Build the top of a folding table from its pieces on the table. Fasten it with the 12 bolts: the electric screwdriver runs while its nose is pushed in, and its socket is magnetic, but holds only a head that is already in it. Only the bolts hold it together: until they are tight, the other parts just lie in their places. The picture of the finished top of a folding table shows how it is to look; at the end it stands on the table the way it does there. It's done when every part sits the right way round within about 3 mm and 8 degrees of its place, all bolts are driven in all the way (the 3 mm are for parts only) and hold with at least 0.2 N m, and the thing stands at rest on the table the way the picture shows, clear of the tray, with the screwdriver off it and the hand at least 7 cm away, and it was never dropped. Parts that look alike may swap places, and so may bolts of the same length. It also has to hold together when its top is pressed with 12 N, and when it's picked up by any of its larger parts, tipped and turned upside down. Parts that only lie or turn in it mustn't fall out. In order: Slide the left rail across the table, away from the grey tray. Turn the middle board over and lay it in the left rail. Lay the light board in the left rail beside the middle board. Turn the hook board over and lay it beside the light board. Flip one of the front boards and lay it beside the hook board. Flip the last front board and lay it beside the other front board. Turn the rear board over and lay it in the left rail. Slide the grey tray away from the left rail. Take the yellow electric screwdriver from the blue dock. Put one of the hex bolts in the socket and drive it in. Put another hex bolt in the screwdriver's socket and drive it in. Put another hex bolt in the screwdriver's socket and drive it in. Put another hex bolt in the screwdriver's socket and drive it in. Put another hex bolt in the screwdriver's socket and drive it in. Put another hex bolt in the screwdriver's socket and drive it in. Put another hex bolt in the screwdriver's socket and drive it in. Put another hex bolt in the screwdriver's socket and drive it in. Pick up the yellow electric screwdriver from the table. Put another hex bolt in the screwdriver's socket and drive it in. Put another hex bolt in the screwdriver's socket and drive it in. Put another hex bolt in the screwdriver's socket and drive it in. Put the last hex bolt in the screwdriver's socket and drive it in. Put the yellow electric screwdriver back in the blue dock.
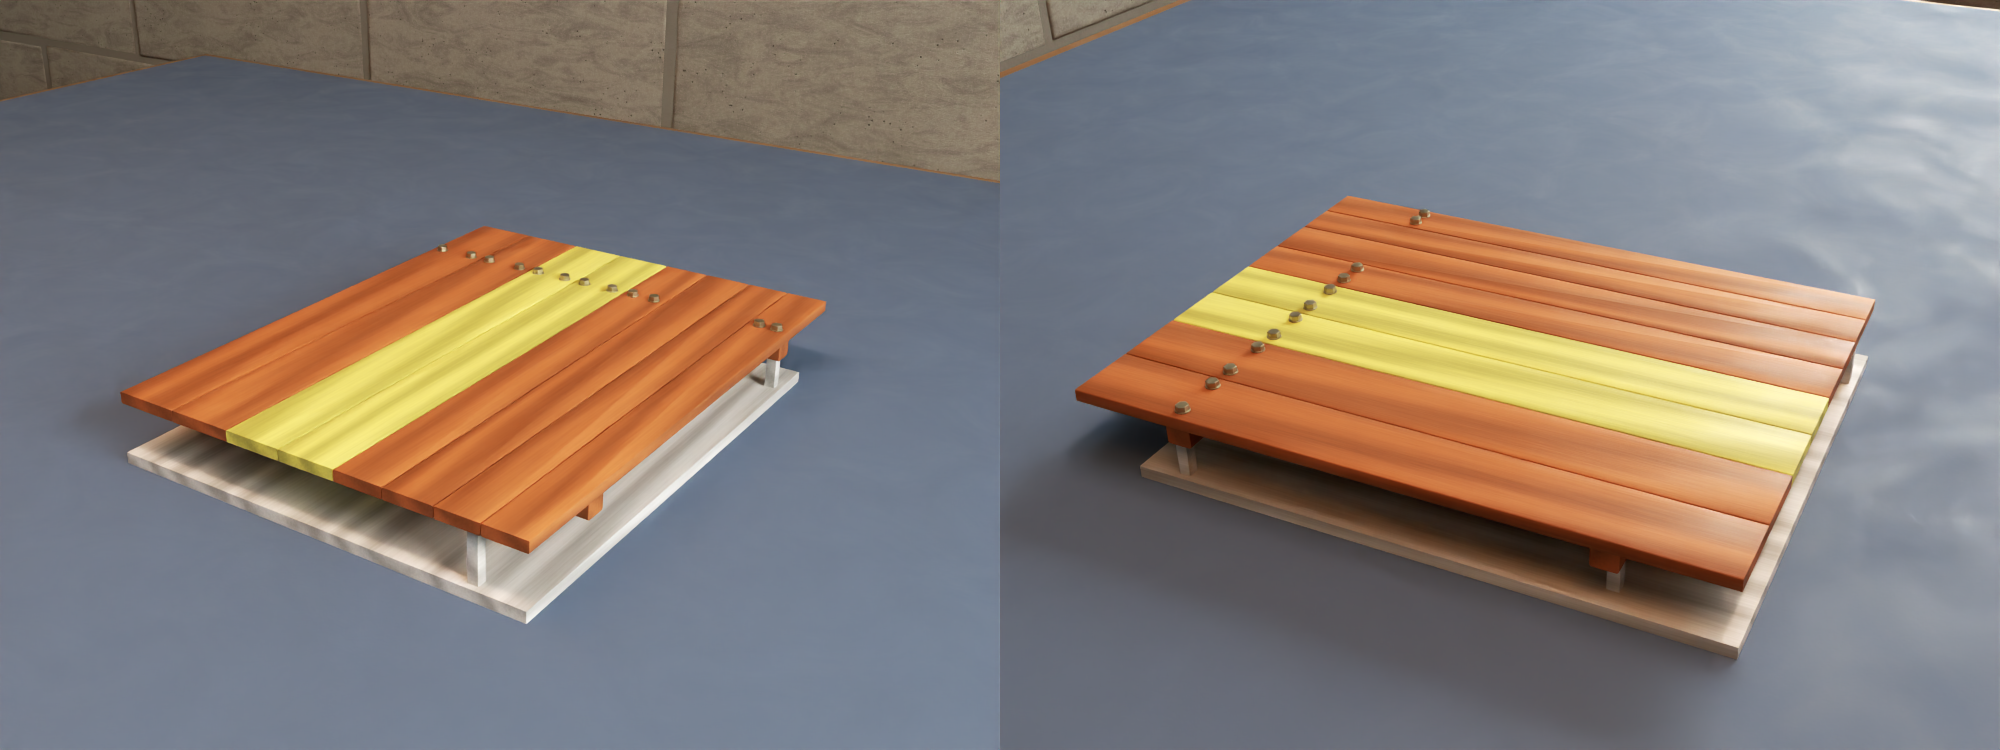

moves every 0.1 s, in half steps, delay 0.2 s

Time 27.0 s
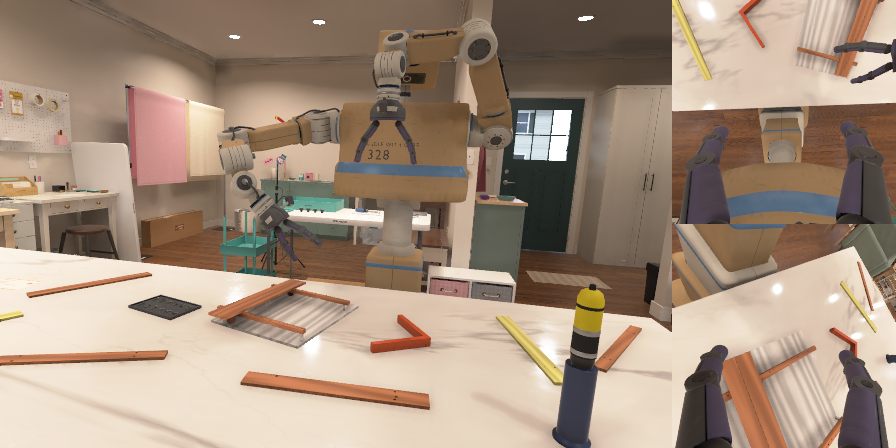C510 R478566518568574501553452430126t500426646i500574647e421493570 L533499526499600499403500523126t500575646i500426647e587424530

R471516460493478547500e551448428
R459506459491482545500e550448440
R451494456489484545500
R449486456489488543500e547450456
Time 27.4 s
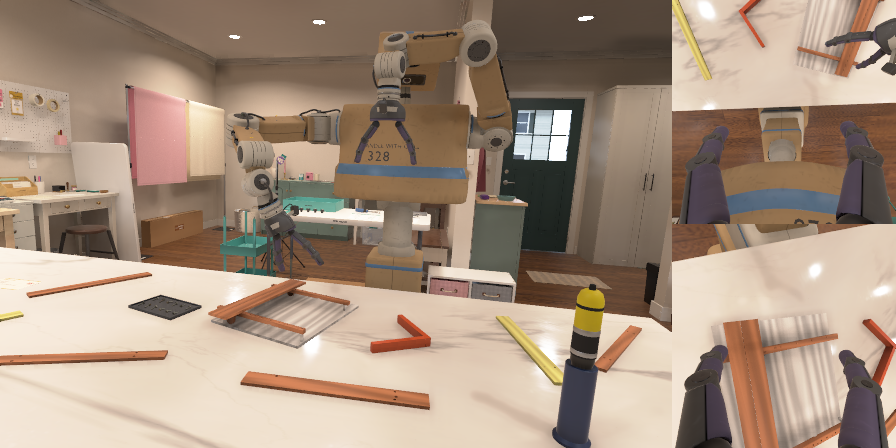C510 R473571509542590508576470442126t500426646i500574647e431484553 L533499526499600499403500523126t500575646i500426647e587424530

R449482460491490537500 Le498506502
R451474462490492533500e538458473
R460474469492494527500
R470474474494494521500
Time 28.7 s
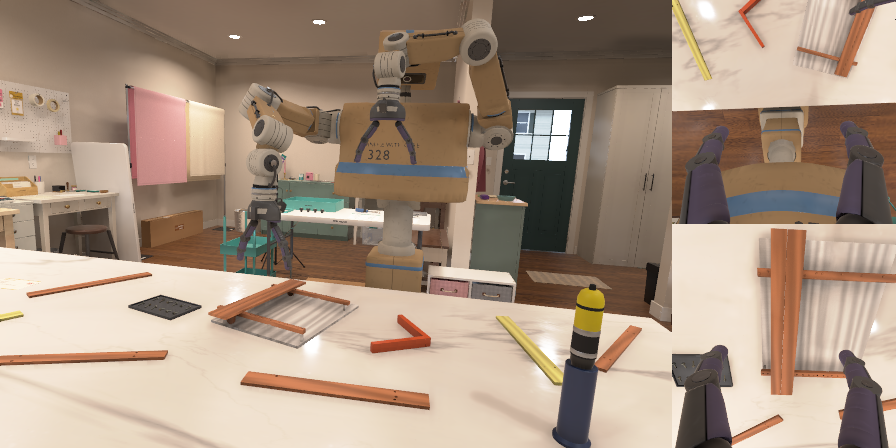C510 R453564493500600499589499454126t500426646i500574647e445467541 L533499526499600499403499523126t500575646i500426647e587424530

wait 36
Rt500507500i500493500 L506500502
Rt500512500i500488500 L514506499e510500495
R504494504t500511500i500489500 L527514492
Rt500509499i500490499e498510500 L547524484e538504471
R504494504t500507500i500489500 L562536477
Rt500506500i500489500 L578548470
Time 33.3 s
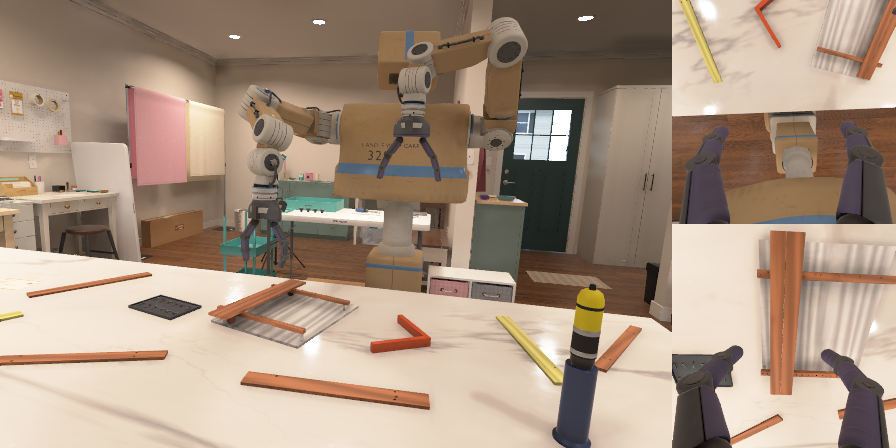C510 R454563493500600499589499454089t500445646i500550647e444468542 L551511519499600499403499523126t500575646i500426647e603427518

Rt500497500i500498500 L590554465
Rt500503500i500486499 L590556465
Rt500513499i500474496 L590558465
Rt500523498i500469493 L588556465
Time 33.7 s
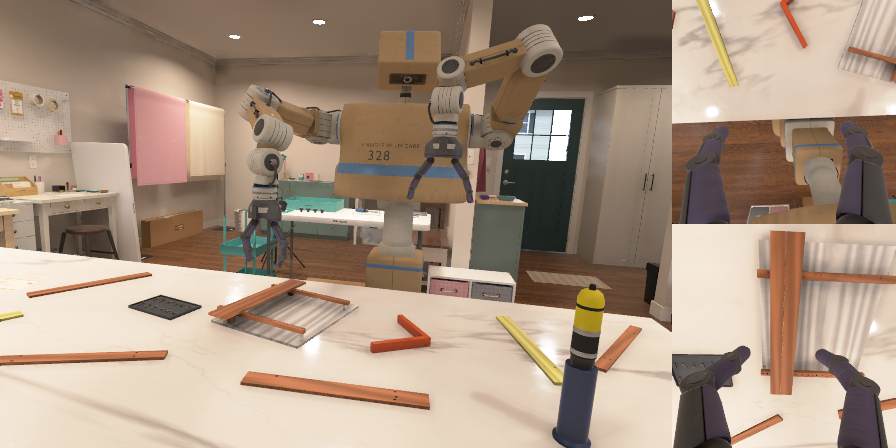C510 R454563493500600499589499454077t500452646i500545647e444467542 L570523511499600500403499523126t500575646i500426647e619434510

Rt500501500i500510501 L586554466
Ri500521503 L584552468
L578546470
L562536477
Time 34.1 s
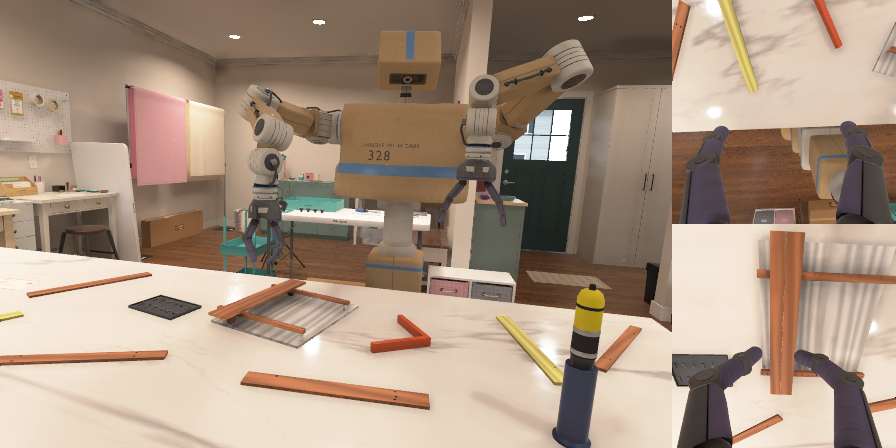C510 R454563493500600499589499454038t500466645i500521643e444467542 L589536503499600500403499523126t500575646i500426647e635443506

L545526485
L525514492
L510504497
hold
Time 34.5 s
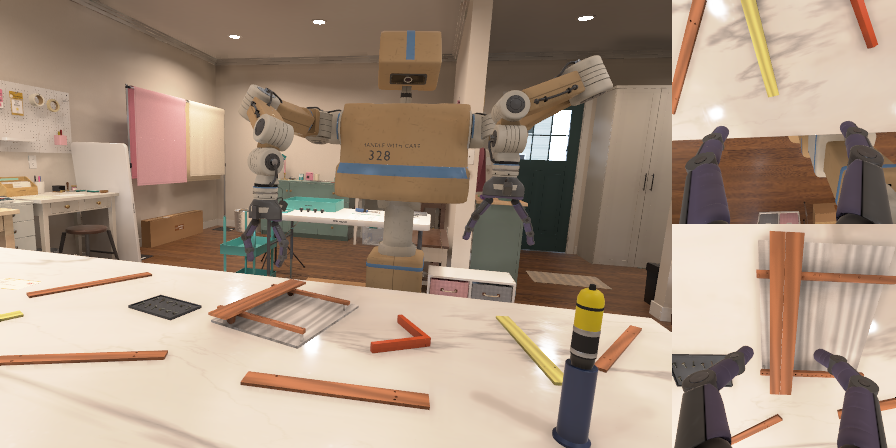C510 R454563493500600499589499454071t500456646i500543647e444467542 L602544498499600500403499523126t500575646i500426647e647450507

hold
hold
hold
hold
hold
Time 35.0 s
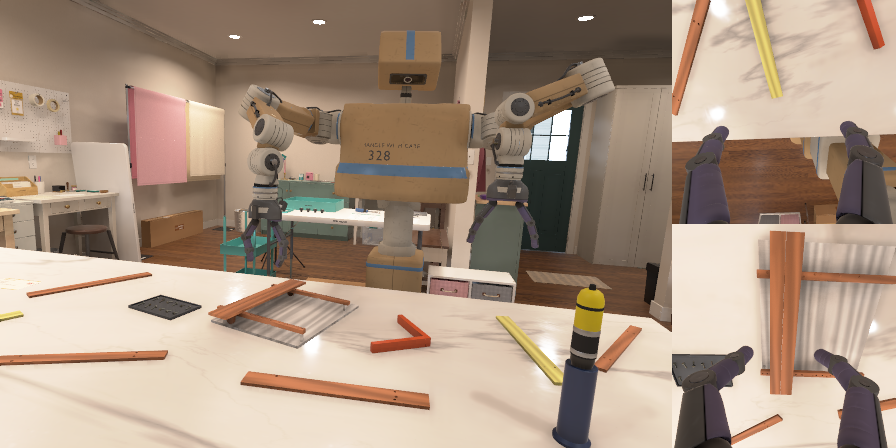C510 R454563493500600499589499454071t500456646i500544647e444467542 L604546497499600499403499523126t500575646i500426647e647451507

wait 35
R500498504
R500506504
R500516502
R500532502
R500544502
R500552500
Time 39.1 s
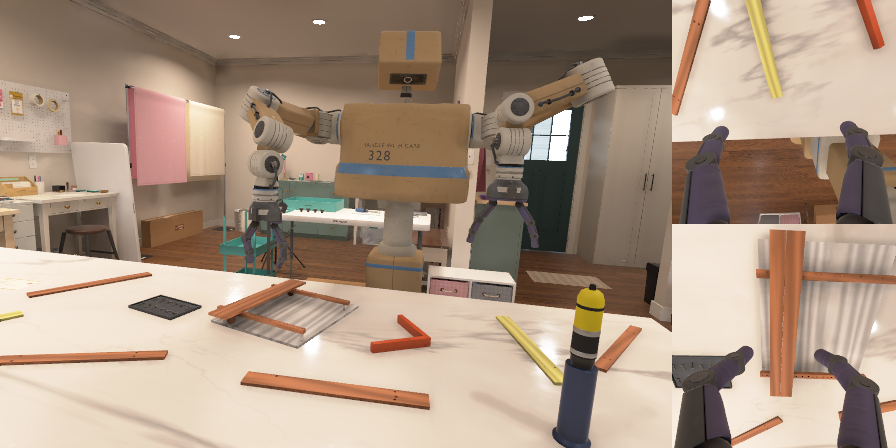C510 R454565493500600499589499454071t500456646i500544647e444469541 L604546497499600499403499523126t500575646i500426647e647451507

R500554500
R500550502
R500544502e512546495
R498534504
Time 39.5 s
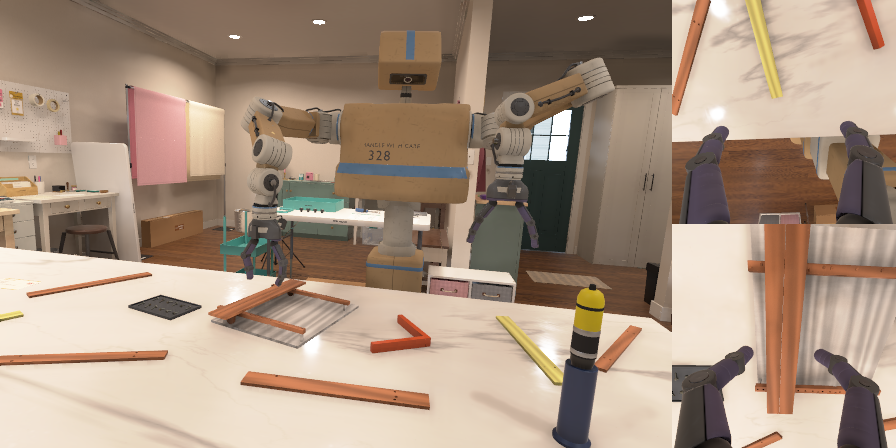C510 R454576493500600499589499454071t500456646i500544647e447477539 L604546497499600499403499523126t500575646i500426647e647451507

R500526504
R500512502
R500506504
hold
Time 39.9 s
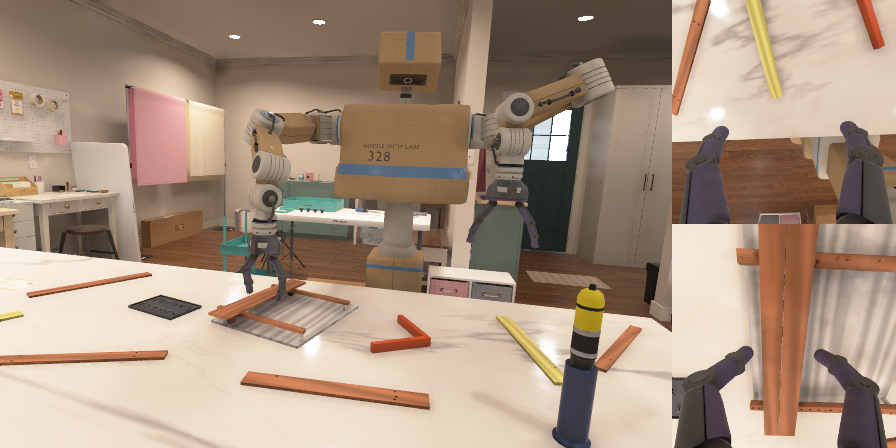C510 R454585493500600499589499454071t500456646i500544647e448484539 L604546497499600499403499523126t500575646i500426647e647451507

hold
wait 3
Rt500501500i500499500
Rt500512500i500488500
hold
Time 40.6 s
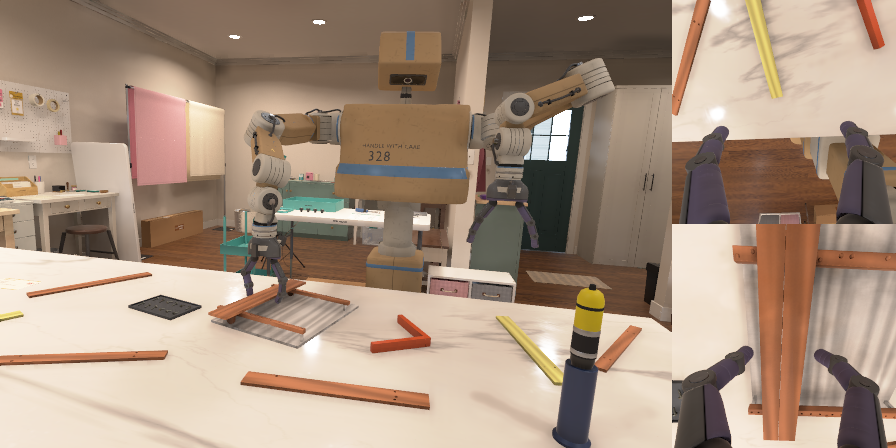C510 R454586493500600499589499454071t500456646i500544647e448485539 L604546497499600499403499523126t500575646i500426647e647451507

Rt500512500i500488500
Rt500501500i500498500
Rt500507498i500491498
Rt500515496i500479494
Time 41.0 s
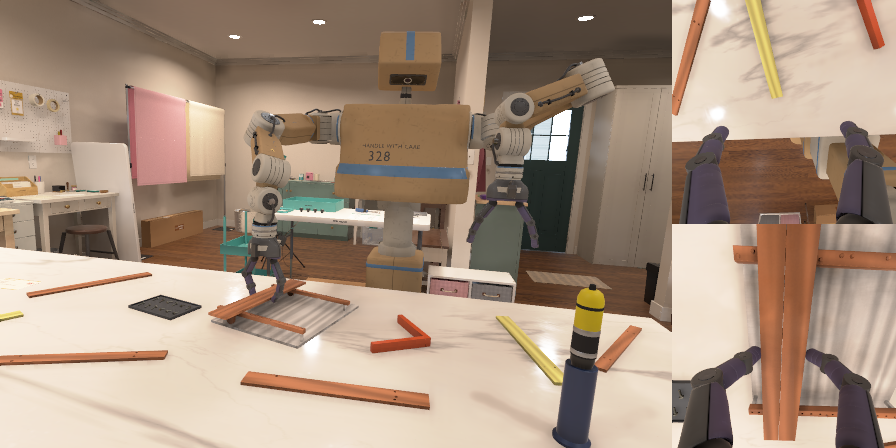C510 R454586493500600499589499454049t500467646i500532647e448485539 L604546497499600499403499523126t500575646i500426647e647451507

Rt500524492i500467488
Rt500524492
Rt500526492i500466487
hold
R500496502
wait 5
R504496506500498500500
R509496509500496500500
R513496515500490500500
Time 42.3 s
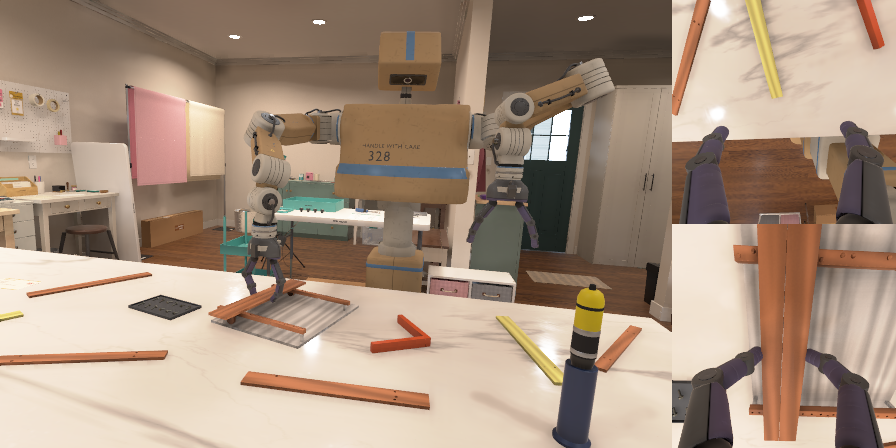C510 R454586493500600499589499454044t500469645i500530646e448485539 L604546497499600499403499523126t500575646i500426647e647451507

R520496523500486500500
R528496530500480500500
R537496535500476500500
R541496537500474500500
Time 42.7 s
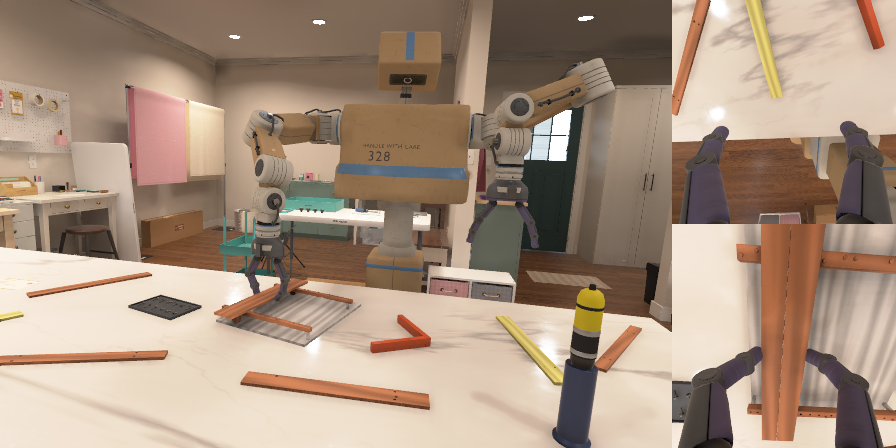C510 R456586495500600499591499459044t500469645i500530646e447484540 L604546497499600499403499523126t500575646i500426647e647451507

R539496535500472500500
R534496532500474500500
R530496526502480500500
R521496518502486500500
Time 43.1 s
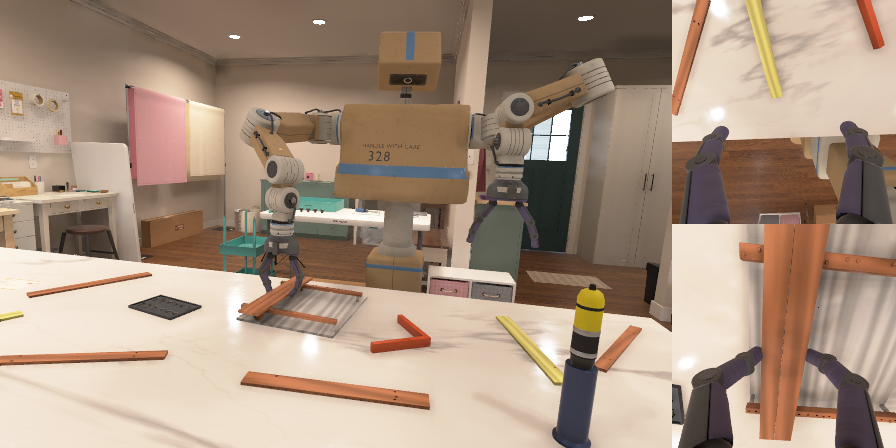C510 R465586502500600498597500477044t500469645i500530646e445482541 L604546497499600499403499523126t500575646i500426647e647451507

R515498515500490498500
R507498510500494500500
R502496506500496500500
hold
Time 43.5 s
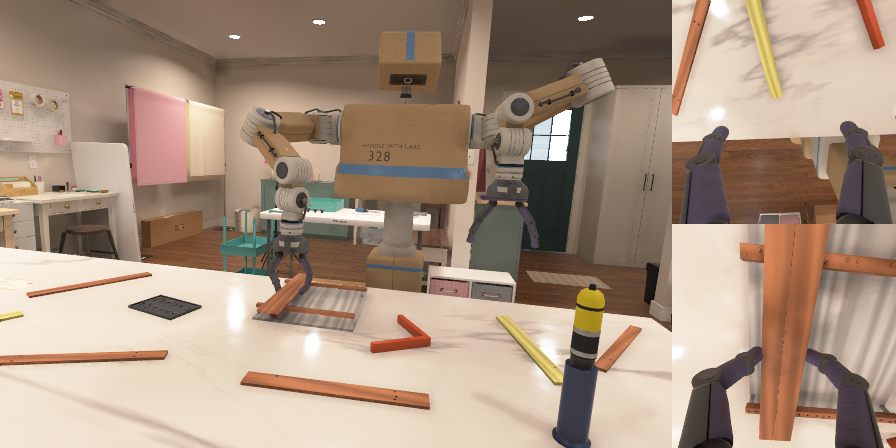C510 R470586505500600499599499487044t500469645i500530646e445482541 L604546497499600499403499523126t500575646i500426647e647451507

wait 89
Rt500524493i500468490
Rt500515497i500477493
Rt500502503i500490501
Rt500478505i500514504
Rt500463501i500535502
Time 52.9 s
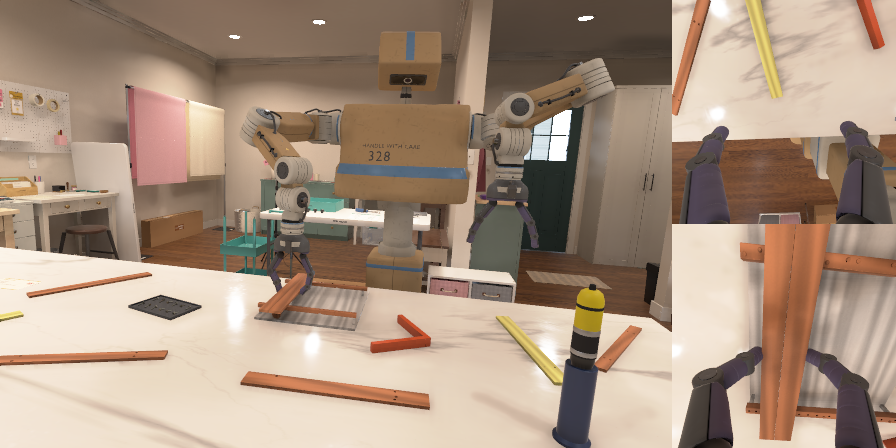C510 R470586506500600499599499488045t500469646i500530646e445482541 L604546497499600499403499523126t500575646i500426647e647451507

Rt500464498i500542499
Rt500477495i500531496
R500498502t500490497i500515496
hold
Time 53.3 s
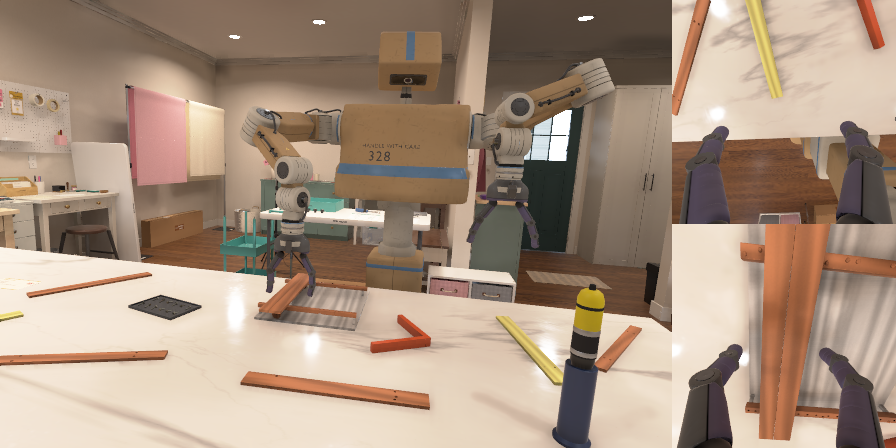C510 R470586506500600499599499489106t500436649i500559650e445482541 L604546497499600499403499523126t500575646i500426647e647451507

Rt500499500
Rt500499500i500501500
hold
hold
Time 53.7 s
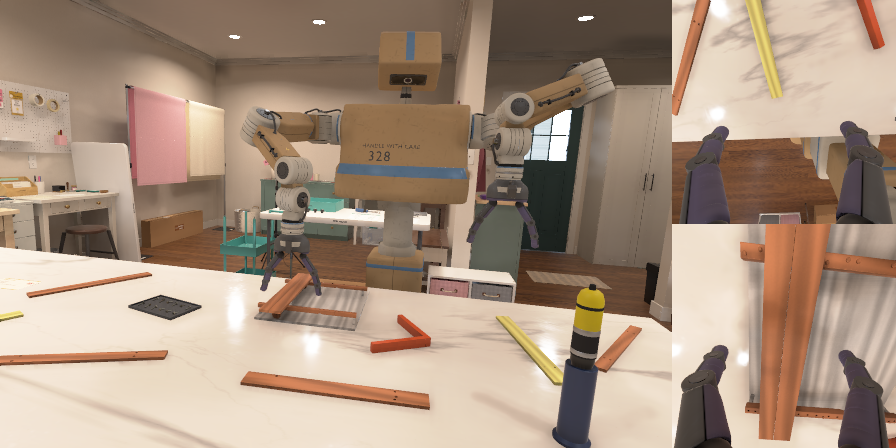C510 R470586506500600499599499489126t500426646i500574646e445482541 L604546497499600499403499523126t500575646i500426647e647451507

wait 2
Rt500507500i500493500
Rt500512500i500488500
Rt500512500i500489500
Rt500509500i500489500
Rt500507500i500489500
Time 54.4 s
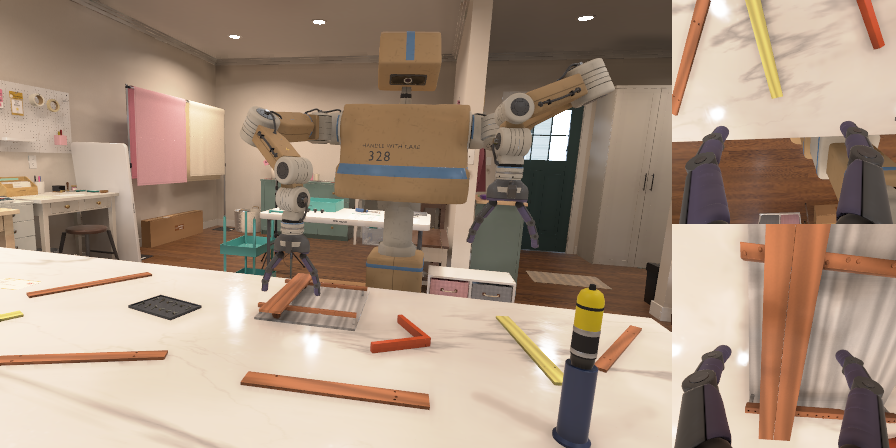C510 R470586506500600499599499489119t500432646i500567647e445482541 L604546497499600499403499523126t500575646i500426647e647451507

Rt500505500i500489500
Rt500505500i500489500
Rt500506500i500490500
Rt500507500i500496500
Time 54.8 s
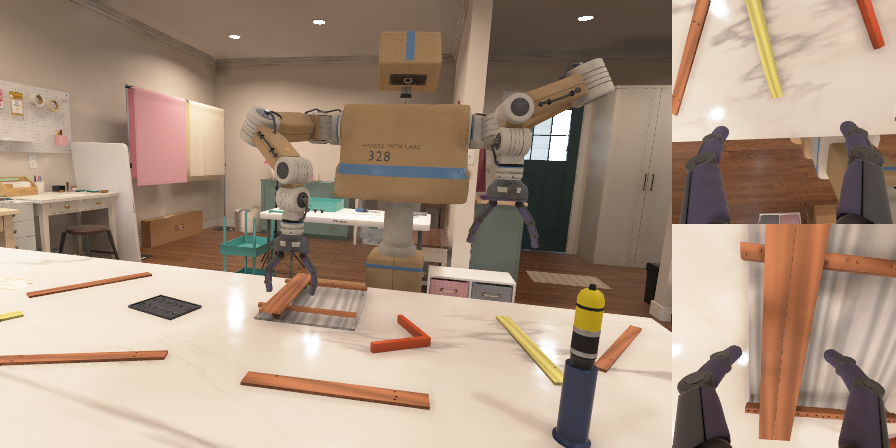C510 R470586506500600499599499489094t500443646i500554647e445482541 L604546497499600499403499523126t500575646i500426647e647451507

Rt500508500i500496500
Rt500500499i500499500
Rt500503500i500487499
Rt500513500i500474496
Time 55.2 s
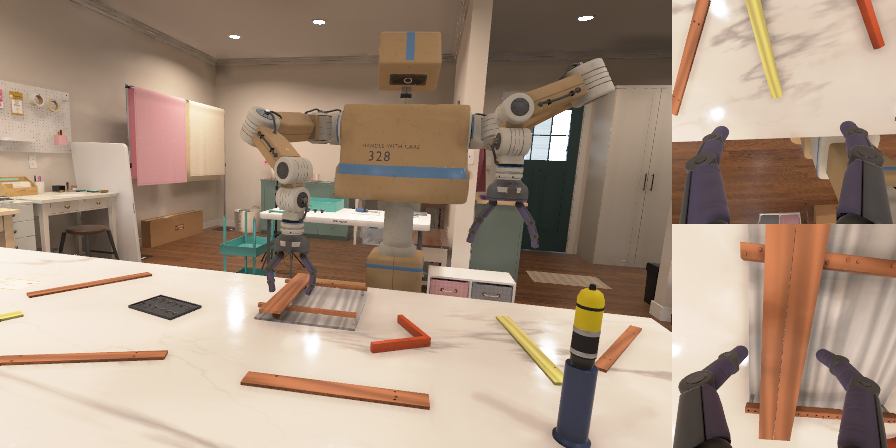C510 R470586506500600499599499489079t500451646i500546647e445482541 L604546497499600499403499523126t500575646i500426647e647451507

Rt500523498i500465492
Rt500517498i500478495
Rt500493500i500519502
Rt500491500i500524502
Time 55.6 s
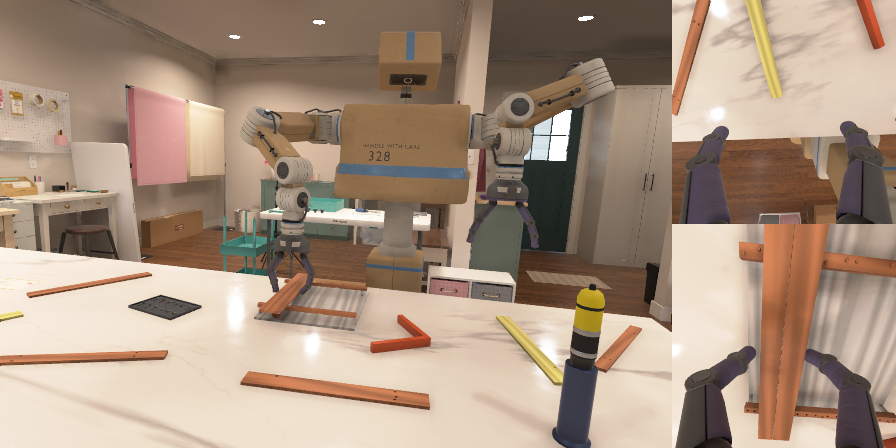C510 R470586506501600499599499489055t500459646i500530645e445482541 L604546497499600499403499523126t500575646i500426647e647451507

Rt500490500i500526501
Rt500496500i500509500
Rt500500499i500499500
R500496502t500502500i500495500
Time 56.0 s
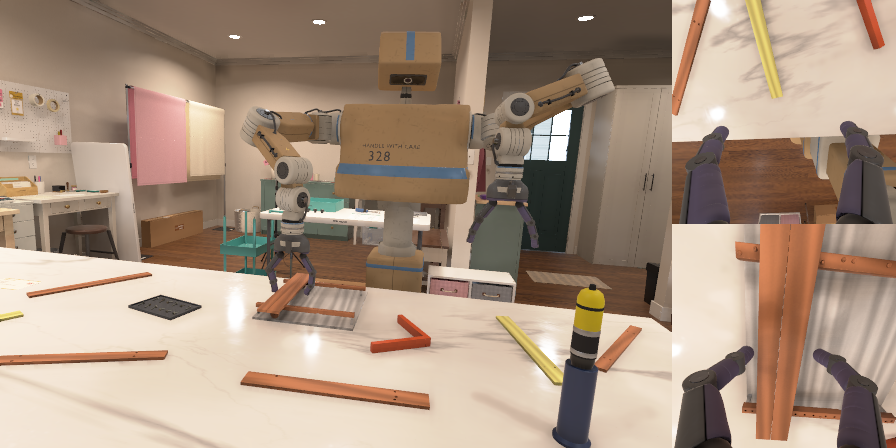C510 R470586506500600499599499489069t500456646i500542647e445482541 L604546497499600499403499523126t500575646i500426647e647451507

R500488502
R500478502
R500464504i500499500
R498454504500498500500t500493500i500506500
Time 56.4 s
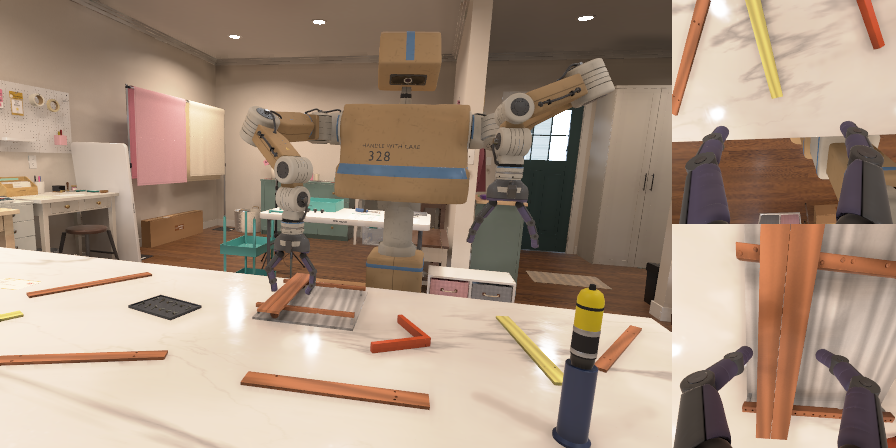C510 R470585506500600499599499489073t500455646i500545647e445481541 L604546497499600499403499523126t500575646i500426647e647451507

R488448503498490500500
R478450502496480500500e483460513
R464464501494466500500
R448476500490452503500
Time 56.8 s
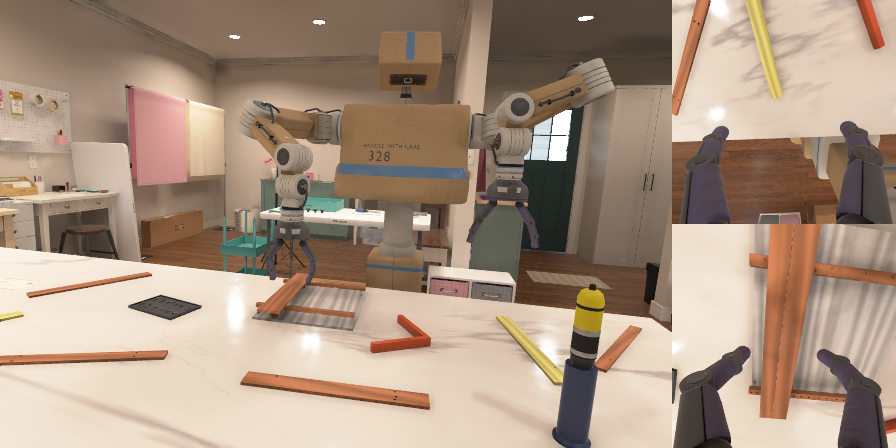C510 R469576506500600498600499492081t500451646i500548647e442475542 L604546497499600499403499523126t500575646i500426647e647451507

R432490501488440505500 L500498502
R422498502486430507500e446512550
R422500502485428509500e444522556 Le496496500
R418500502485428513500e450522558
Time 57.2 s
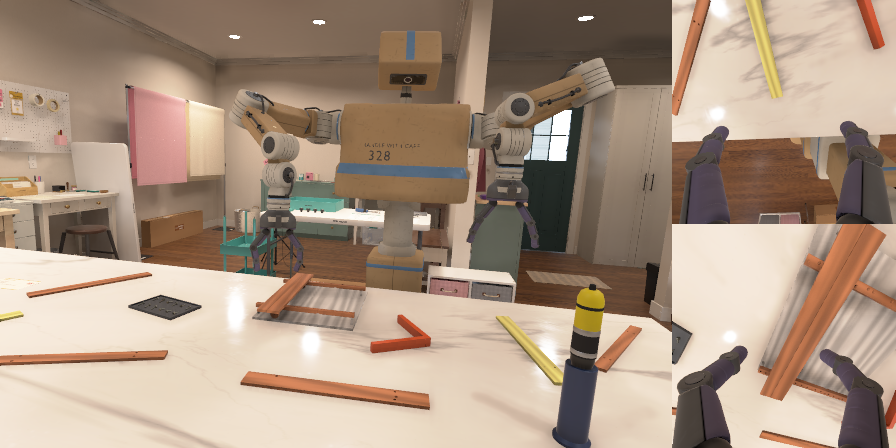C510 R459571505501600491597502526085t500449646i500550647e435470549 L604546497499600499403499523126t500575646i500426647e647451507

R422500502485428517500 Le496496496
R424502504486428521500e464516551
R424496500486430523500
R422504504488432525500
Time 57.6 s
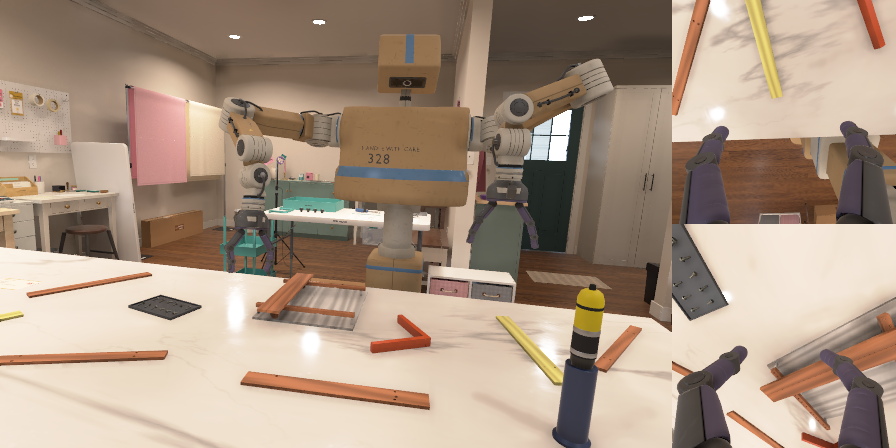C510 R443572505500598481570514570085t500449646i500550647e424473561 L604546497499600499403499523126t500575646i500426647e647451507

R424500500488432529500e479512542
R426502502490432533500 Le496496494
R426500502493434535500e485518537
R426496500493436537500 Le495494490
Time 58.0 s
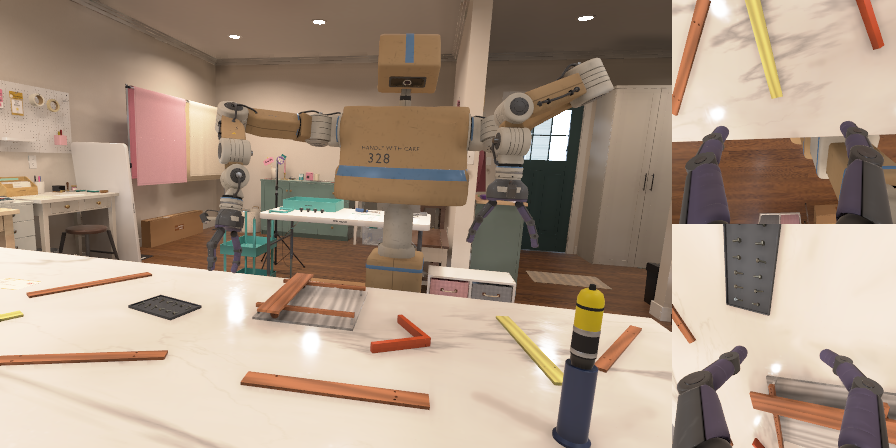C510 R428572504494595470522530593085t500449646i500550647e418475571 L604546497499600499403499523126t500575646i500426647e648452508

R424504504497436540500e488522531
R426496498497436542500 Le495494490
R426504502501438544500e495520518
R428496497501442546500 Le495494490
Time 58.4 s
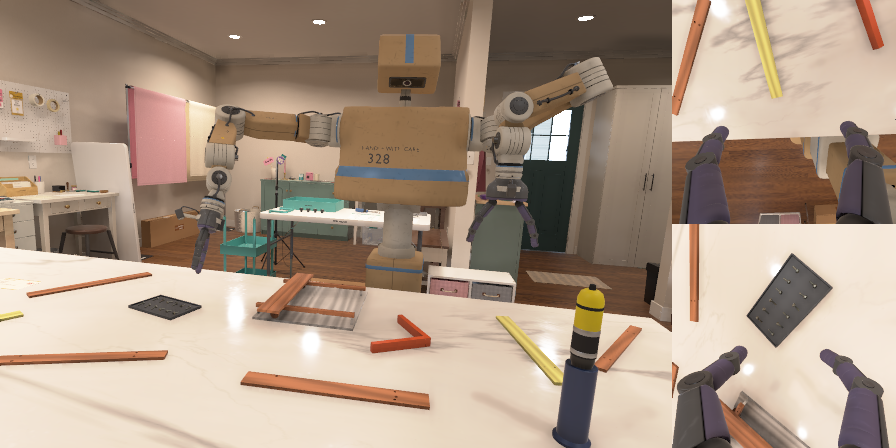C510 R414573505487592462475534591085t500449646i500551647e415477578 L604545497499600499403499523126t500575646i500426647e647451508

R436504503505448544500e499520510
R444496498505454540500
R456502505506464532500e501520508
R470496502504474524500
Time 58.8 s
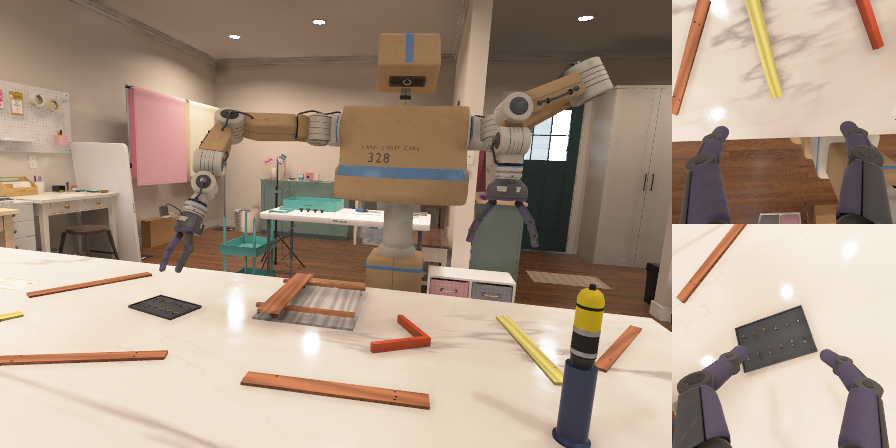C510 R396574505476586455426514566085t500449646i500551647e414480581 L603545497499600499403499523126t500575646i500426647e647450507

R484498503
hold
hold
hold
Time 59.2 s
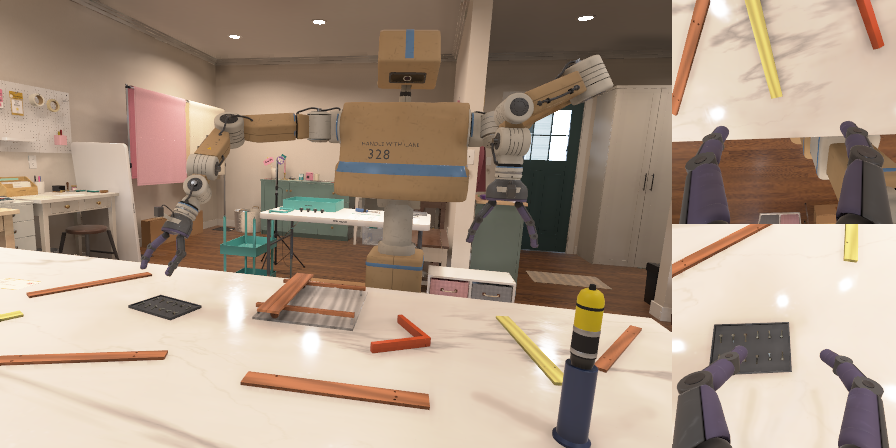C510 R388575506470583453414498551085t500449646i500551647e413482583 L603546497499600499403499523126t500575646i500426647e647450507

hold
hold
B500496504
B500485516
B501470531
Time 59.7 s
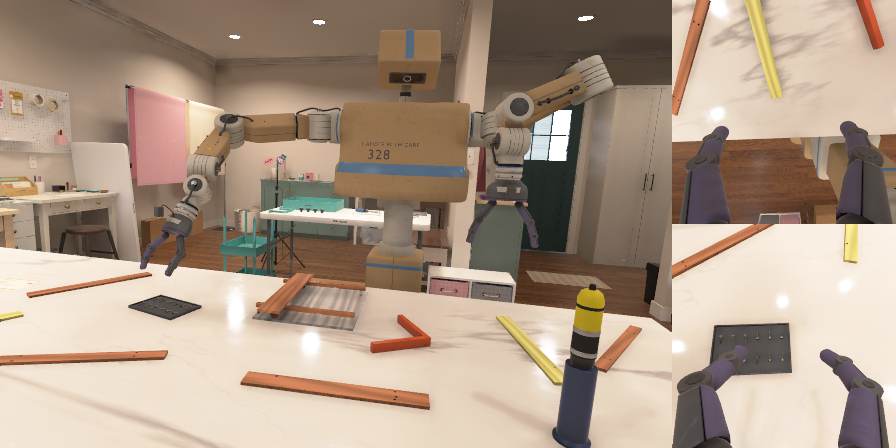C510 R388575506470583452414498551085t500449646i500551647e413482583 L604546497499600499403499523126t500575646i500426647e647450507

B501457544
B502450551
B502449552
B502454548
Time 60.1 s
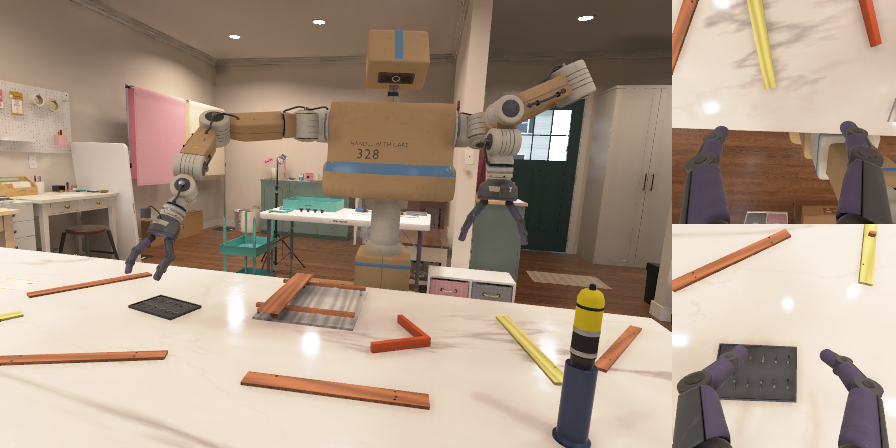C510 R384575492475583450409498542085t500449646i500551647e403482574 L599546506499600499401499513126t500575646i500426647e642450517

B501464537
B500479521
B499489511
B497486514
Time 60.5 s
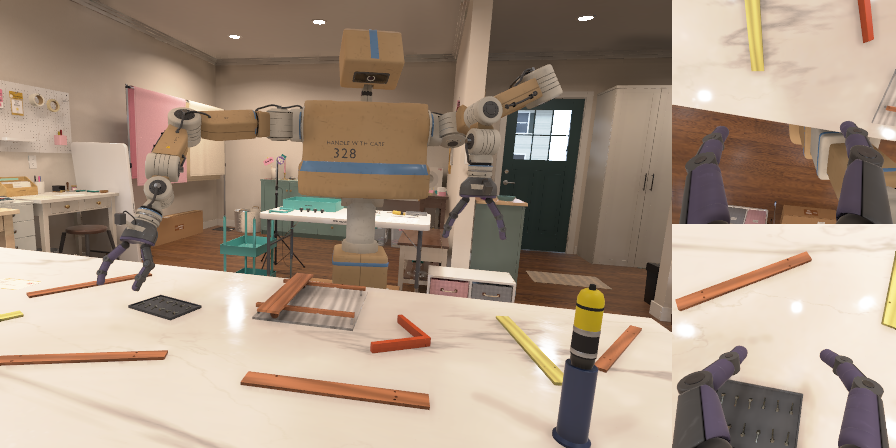C510 R380576474482583447405498530085t500449646i500551647e388482557 L591546515500600499400500500126t500575646i500426647e633450533

B494474526
B492463538
B491455547
B491453549
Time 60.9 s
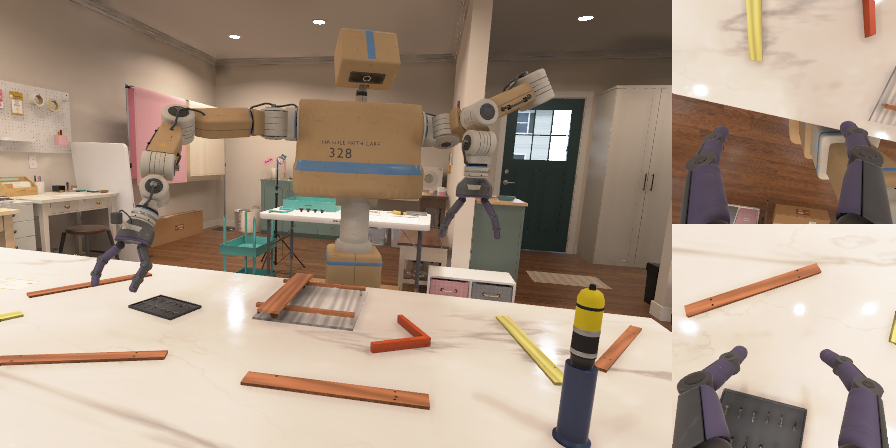C510 R381575468484583446403498524085t500449646i500551647e383482551 L589546522499600499400499494126t500575646i500426647e628450541

B491455547
B492463538
B494474527
B497487514
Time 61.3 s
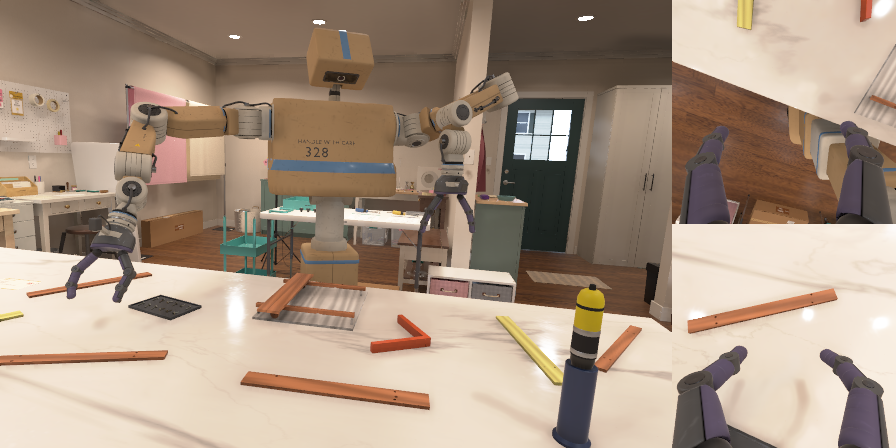C510 R379576453493583444401498511085t500449646i500551647e371482535 L578545535500600499402500481126t500575646i500426647e615450560

R504494504 B497491510
B493484518
B487473530
B483464541
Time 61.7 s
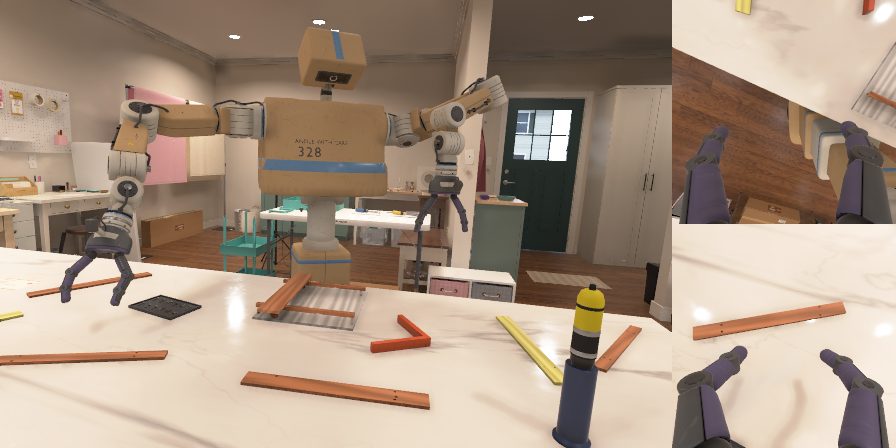C510 R381575448495583444400498505085t500449646i500551647e367482529 L576546540499600499403499475126t500575646i500426647e610450567

B481459547
B481457548
B482461544
B485469536
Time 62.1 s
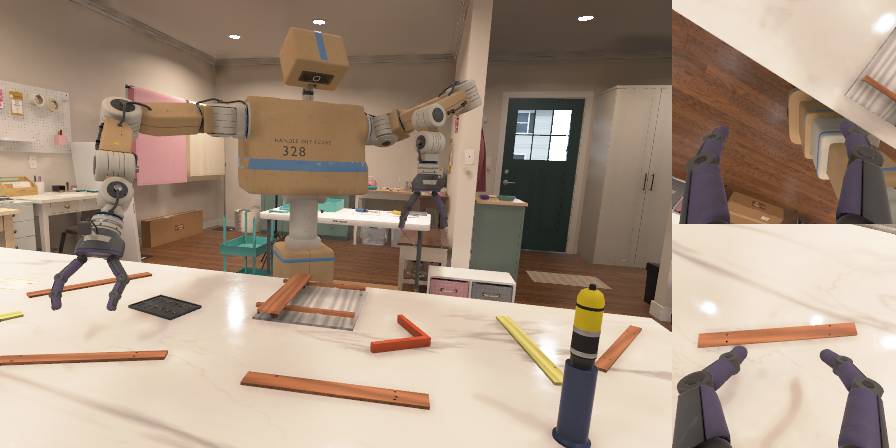C510 R382575439502583444400498493085t500449646i500551647e360482519 L564545555500600499407499464126t500575646i500426647e597449584

B490478525
B495490511
hold
hold
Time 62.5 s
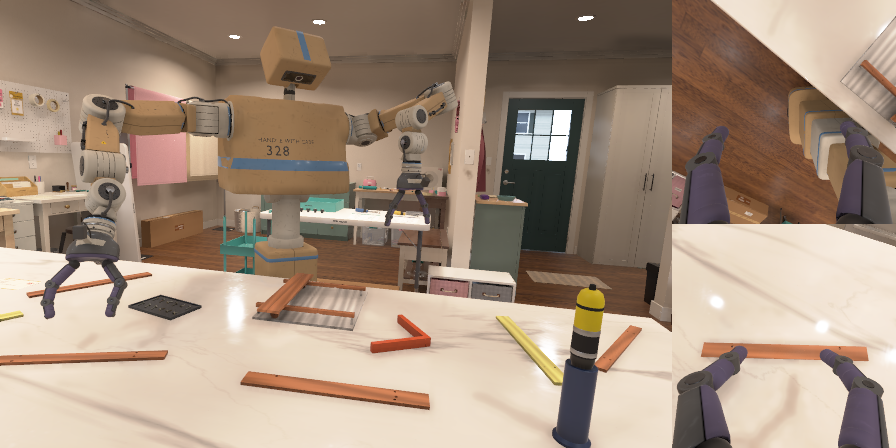C510 R385575432508583444401498484085t500449646i500551647e355482508 L555546564500600499411500455126t500575646i500426647e583450599

hold
hold
hold
hold
